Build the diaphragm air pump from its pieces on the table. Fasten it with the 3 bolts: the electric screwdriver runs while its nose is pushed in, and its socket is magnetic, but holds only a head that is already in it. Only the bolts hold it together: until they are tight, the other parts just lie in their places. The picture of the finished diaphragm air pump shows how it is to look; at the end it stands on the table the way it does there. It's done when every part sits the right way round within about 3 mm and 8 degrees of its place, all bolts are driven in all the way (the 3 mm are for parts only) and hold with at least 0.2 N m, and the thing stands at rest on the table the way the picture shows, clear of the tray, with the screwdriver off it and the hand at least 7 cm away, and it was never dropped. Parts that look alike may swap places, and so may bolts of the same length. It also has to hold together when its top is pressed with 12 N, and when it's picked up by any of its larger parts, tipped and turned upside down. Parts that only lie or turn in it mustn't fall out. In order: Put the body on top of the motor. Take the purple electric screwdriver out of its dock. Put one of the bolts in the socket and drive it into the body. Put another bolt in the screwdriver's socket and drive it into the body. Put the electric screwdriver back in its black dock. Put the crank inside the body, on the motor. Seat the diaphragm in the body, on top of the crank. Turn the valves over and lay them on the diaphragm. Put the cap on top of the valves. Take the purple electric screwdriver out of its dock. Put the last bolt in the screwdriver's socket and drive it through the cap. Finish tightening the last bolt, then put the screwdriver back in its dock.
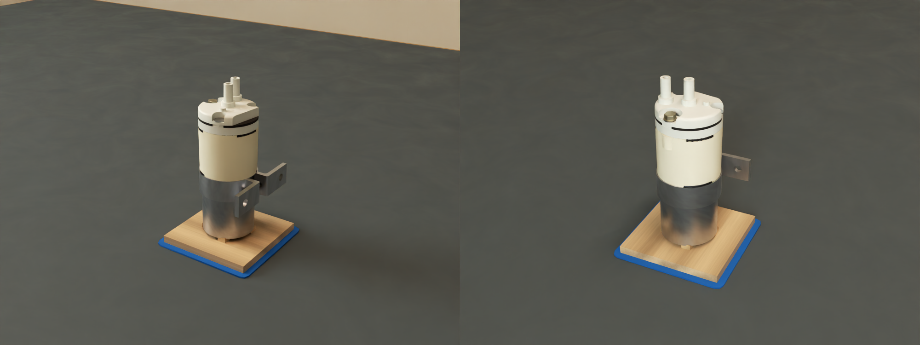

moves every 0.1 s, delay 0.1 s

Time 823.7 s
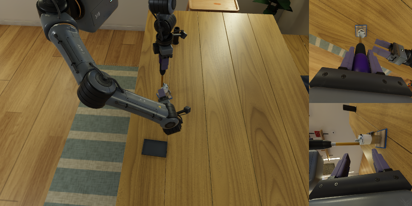C554 R510703406489531594530592473060e454624352 L510670424500600499522499403035e529592493

L500499500
hold
L500506500
hold
L500499500
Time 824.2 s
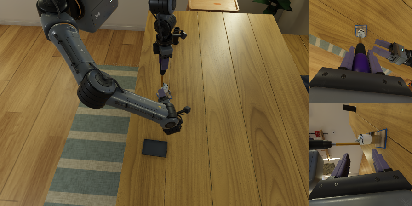C554 R510703406489531594530592473060e454624352 L510671424500600499522499403035e529592493

hold
L500506500
hold
L500499500
hold
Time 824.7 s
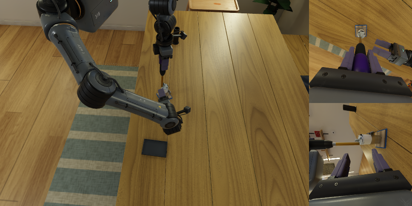C554 R510703406489531594530592473060e454624352 L510671424500600499523500403035e529592493

L500506500
hold
L500499500
hold
L500506500
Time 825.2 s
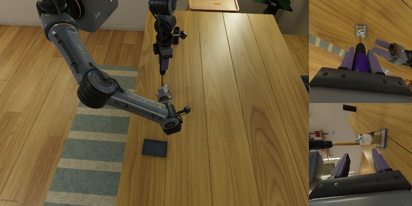C554 R510703406489531594530592473060e454624352 L510671424500600499523500403035e529592493

hold
L500499500
hold
L500506500
hold
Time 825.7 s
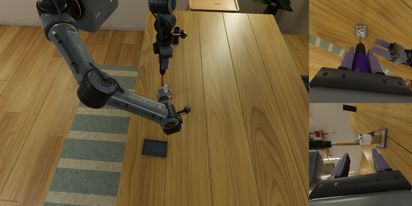C554 R510703406489531594530592473060e454624352 L510670424500600499522499403035e529592493

L500499500
hold
L500506500
hold
L500499500
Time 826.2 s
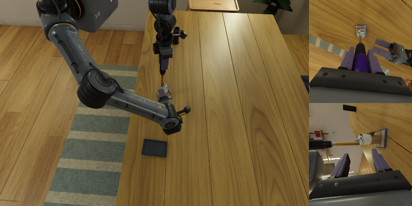C554 R510703406489531594530592473060e454624352 L510671424500600499522499403035e529592493

hold
L500506500
hold
L500499500
hold
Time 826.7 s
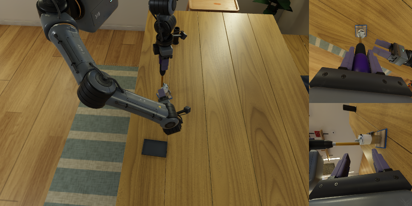C554 R510703406489531594530592473060e454624352 L510671424500600499523500403035e529592493

L500506500
hold
L500499500
hold
L500506500
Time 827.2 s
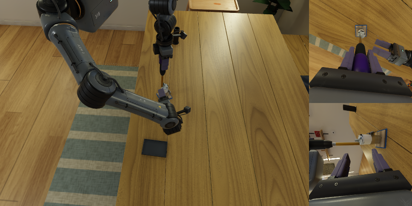C554 R510703406489531594530592473060e454624352 L510671424500600499523500403035e529592493

hold
L500499500
L500496500
hold
hold
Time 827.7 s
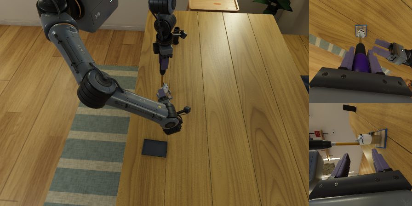C554 R510703406489531595530592473060e454624352 L510670424500600499522499403035e529591493

hold
hold
L500502500
L500507500
L500507500
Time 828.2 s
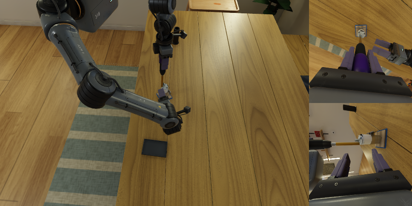C554 R510702406489531594530592473060e454624352 L510670424500600499522499402035e529591494

L500500500
L500499500
L500505500
L500507500
L500500500
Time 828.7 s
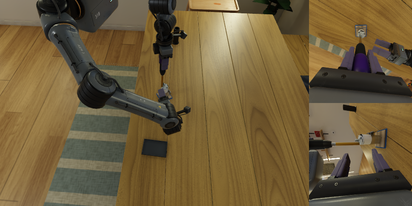C554 R510703406489531594530592473060e454624352 L510671424500600499522499403035e529592493

L500498500
L500505500
L500507500
L500500500
hold
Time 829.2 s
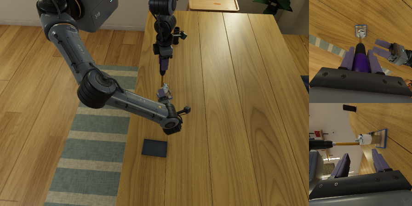C554 R510703406489531594530592473060e454624352 L510671424500600499523499403035e529592493

L500505500
L500507500
L500500500
L500498500
L500505500
